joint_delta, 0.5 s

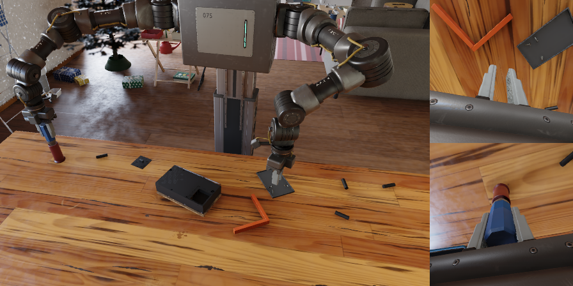R joints 89 68 -121 63 -60 14 83, 433 -683 147, 0 0 -100, -10 100 0, 34. L joints 94 35 -124 110 -59 -8 -125, 461 269 152, 0 0 -100, -95 30 0, 19. Torso joints 831. Base. Camera 1225 274 892, -75 -22 -62, -27 96 -2

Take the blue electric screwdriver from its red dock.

R603534521546385462484466 L451543494572505414668491
